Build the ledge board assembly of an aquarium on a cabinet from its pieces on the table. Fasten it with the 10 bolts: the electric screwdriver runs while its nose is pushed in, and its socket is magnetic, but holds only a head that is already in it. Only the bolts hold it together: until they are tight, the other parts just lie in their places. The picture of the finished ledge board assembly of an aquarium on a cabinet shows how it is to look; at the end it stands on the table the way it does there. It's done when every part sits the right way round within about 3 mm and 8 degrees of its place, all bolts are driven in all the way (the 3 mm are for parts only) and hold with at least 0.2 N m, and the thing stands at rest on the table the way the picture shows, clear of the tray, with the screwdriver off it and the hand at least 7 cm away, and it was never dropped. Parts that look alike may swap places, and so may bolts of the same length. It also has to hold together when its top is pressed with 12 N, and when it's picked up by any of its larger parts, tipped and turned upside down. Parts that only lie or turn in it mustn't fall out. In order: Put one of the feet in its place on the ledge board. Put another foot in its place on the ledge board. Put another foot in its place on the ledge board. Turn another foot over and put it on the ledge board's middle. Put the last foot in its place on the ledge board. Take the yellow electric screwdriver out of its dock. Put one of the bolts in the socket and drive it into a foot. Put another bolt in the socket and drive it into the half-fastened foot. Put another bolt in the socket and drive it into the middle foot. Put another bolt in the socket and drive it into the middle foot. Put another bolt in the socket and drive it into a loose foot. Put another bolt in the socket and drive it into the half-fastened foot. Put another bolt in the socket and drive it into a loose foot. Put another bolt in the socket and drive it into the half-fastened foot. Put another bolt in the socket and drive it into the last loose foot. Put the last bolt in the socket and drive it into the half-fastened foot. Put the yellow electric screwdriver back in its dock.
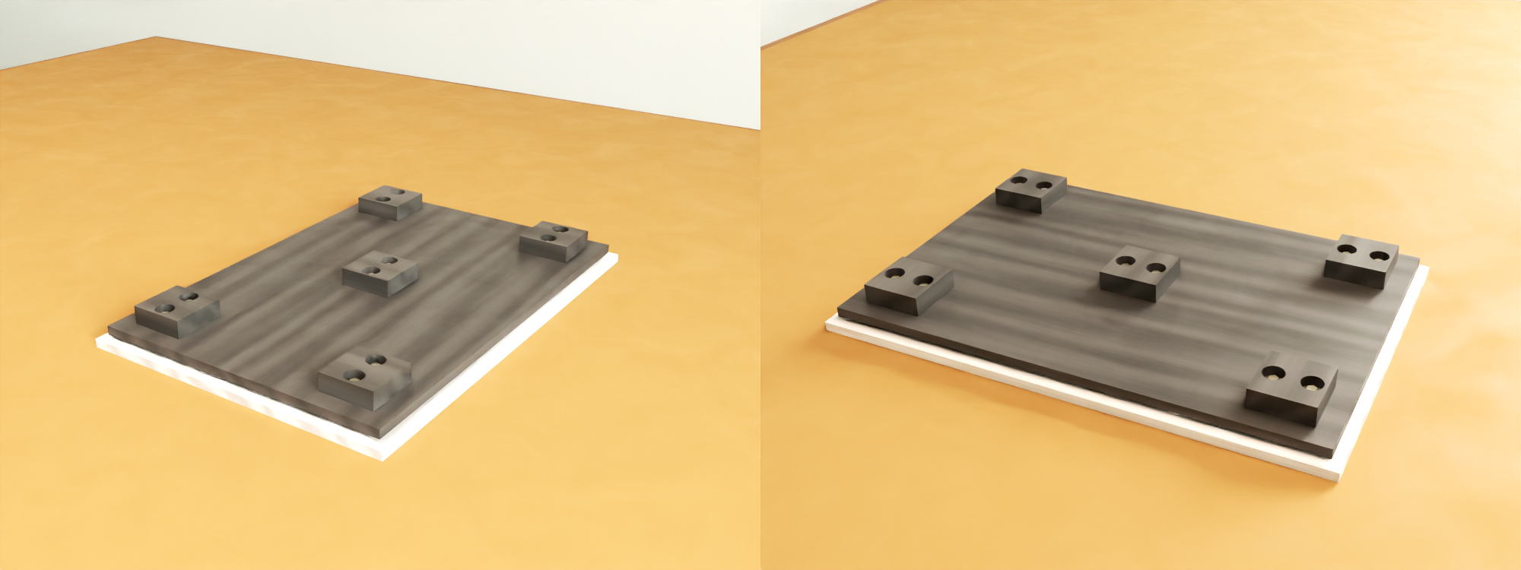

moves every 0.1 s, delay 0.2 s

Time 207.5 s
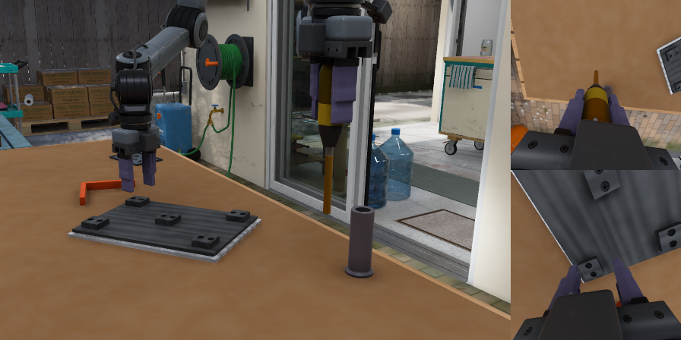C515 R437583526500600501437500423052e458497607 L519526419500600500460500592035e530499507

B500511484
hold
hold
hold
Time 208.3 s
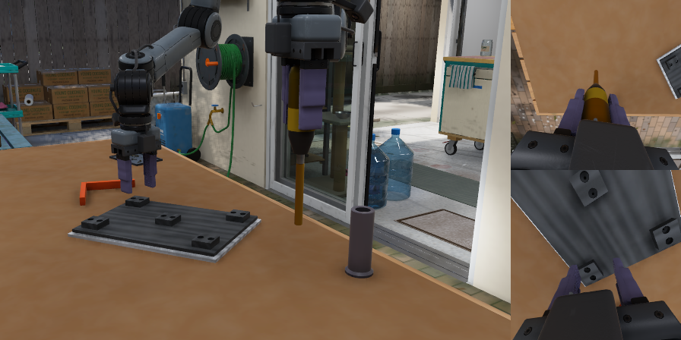C515 R437583526500600501433501425052e464497605 L514526415500600500464500593035e529499500

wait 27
R500498502500500500460
R499493507500500500460
R497491517500500500460
R495494532
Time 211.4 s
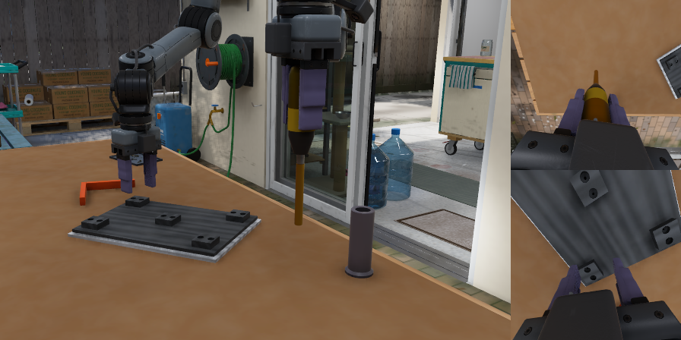C515 R436581527500600501433500426052e464497606 L514526415500600500464500593035e529499500

R494498544
R493500550500500500469
R492501550
R491502550
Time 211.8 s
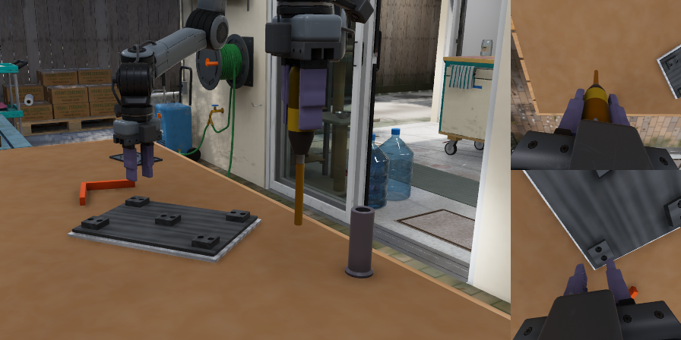C515 R434579542500600501433500426017e469498621 L514526415500600500464500593035e529499500

R490501550
R491499550
R492498551500501500500
R492500552500504500500e515493528
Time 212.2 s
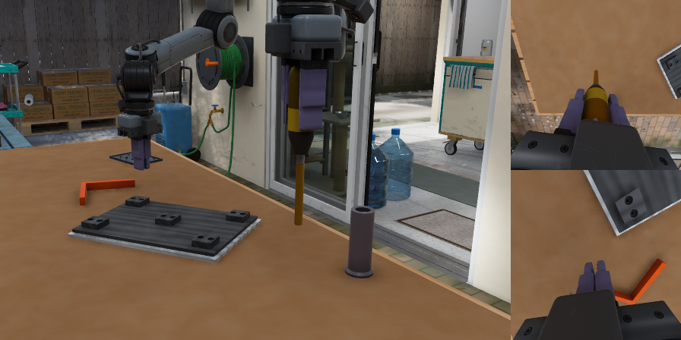C515 R430580568499600501433500425006e475497636 L514526415500600500464500593035e529499500

R491501551500509499500
R491501549499516499500
R491501543499523500500
R494501533498528500500
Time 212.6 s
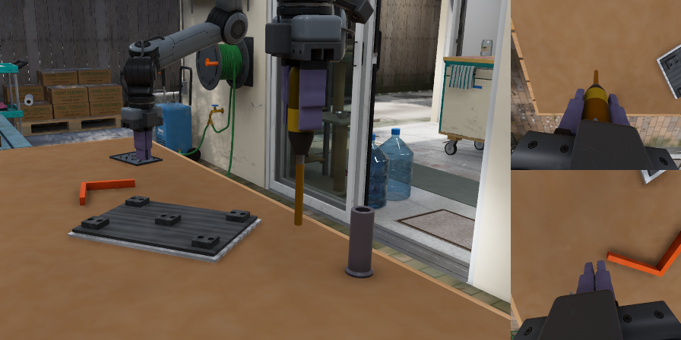C515 R427580588500600500426500433006e482494647 L514526415500600500464500593035e529500500

R496501524498530500500
R496501521498531500500
R495500520498531500500e522502487
R496500519498530499500
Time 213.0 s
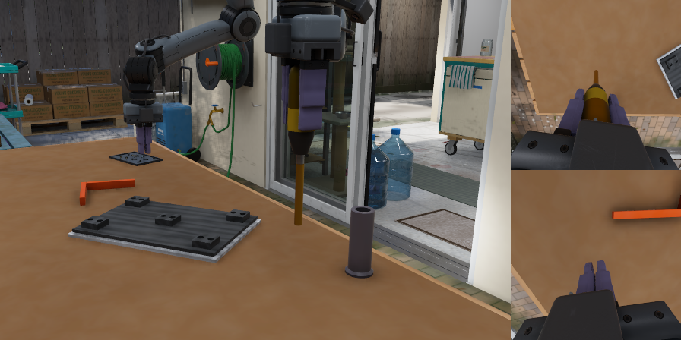C515 R425580602500600497405499470006e492493648 L514526415500600500464500593035e529500500

R497500518498530499500
R496500519498531499500
R497500520498531499500
R498501519497530498500
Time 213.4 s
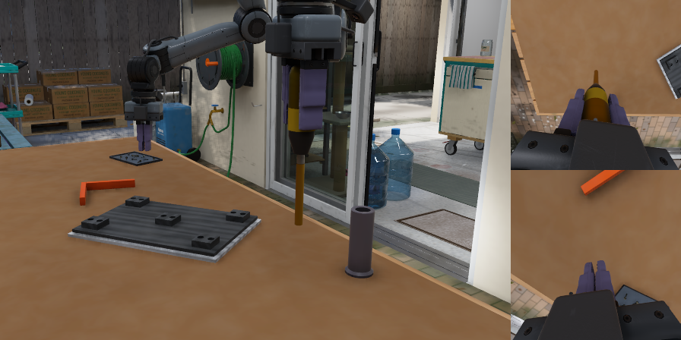C515 R422580612499600493403500524006e500494640 L514526415500600500464500593035e529500500

R498501519497530498500
R496501518498530498500
R495500518498530498500
R494499518497531497500
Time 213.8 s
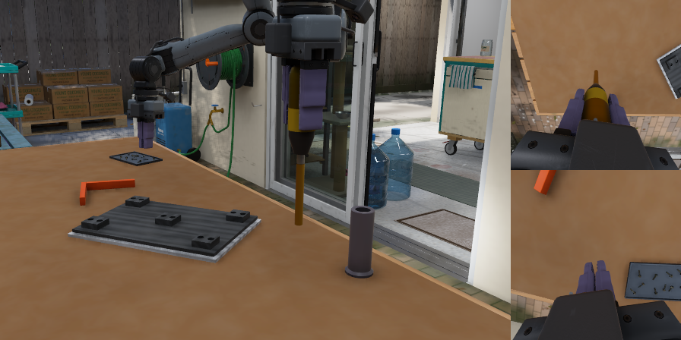C515 R422580620498599490421504561006e503496630 L514526415500600500464500593035e529500500

R495499519497531497500
R496499519497530497500
R497500520497530497500
R496500519497530497500
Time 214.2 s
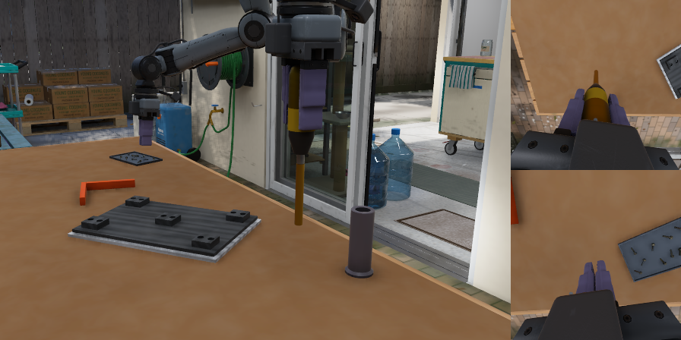C515 R420580628496599487458511590006e500498619 L514526415500600500464500593035e529500500

R496500519497530496500
R497500518497530496500
R497500517497530495500
R496501518496530495500
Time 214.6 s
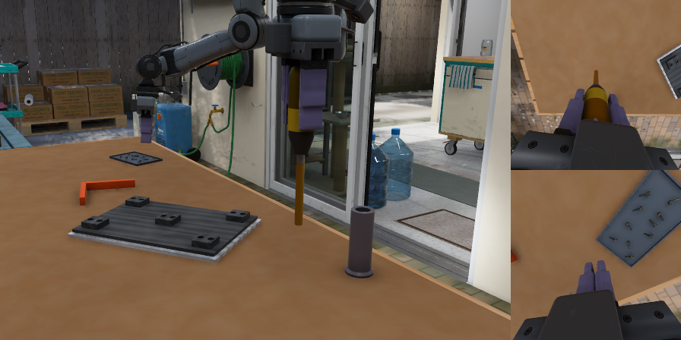C515 R418580638494598483510517598006e493499610 L514526415500600500464500593035e529500500

R494500519496530495500
R495499519497530495500
R496498519497530495500
R498499519497530495500
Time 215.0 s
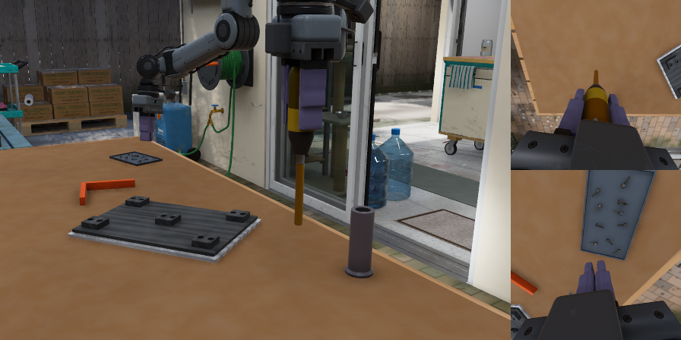C515 R416580646493598480555521581006e484499606 L514526415500600500464500593035e529500500

R497500520496529495500
R496500520496529494500
R496500519496530493500
R496502517496530494500
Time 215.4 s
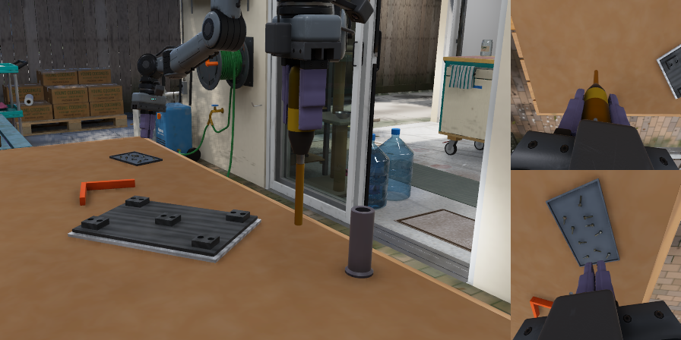C515 R415580655492597477587519546006e476499605 L514526415500600500464500593035e529500500

R496506514496529494500
R497511511496529493500
R499515509496529493500
R500518506496528493500
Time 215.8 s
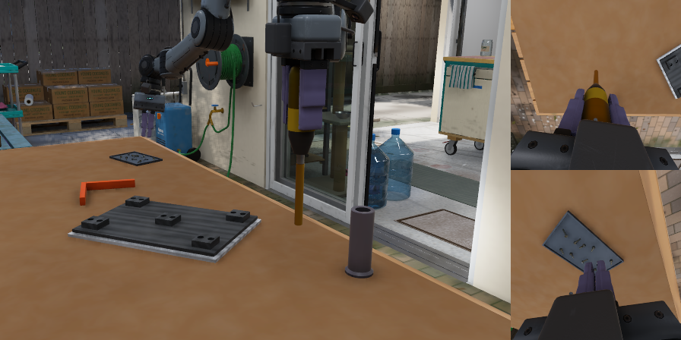C515 R414582661490596475599512507006e469498608 L514526415500600500464500593035e529500500

R500518503497523494500
R499515500498517496500
R499510500498510498500
R499504500499504499500
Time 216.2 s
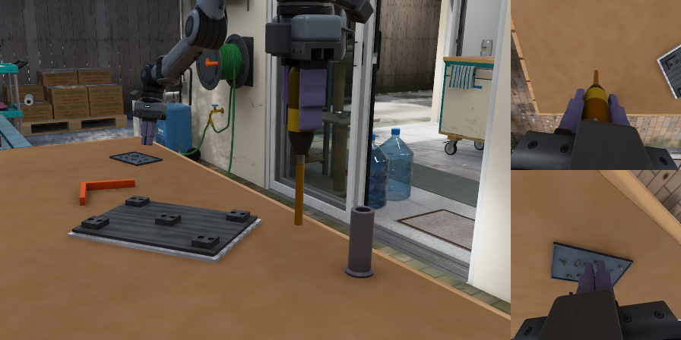C515 R414590663489596473595501468006e466498611 L514526415500600500464500593035e529500500

hold
hold
hold
hold
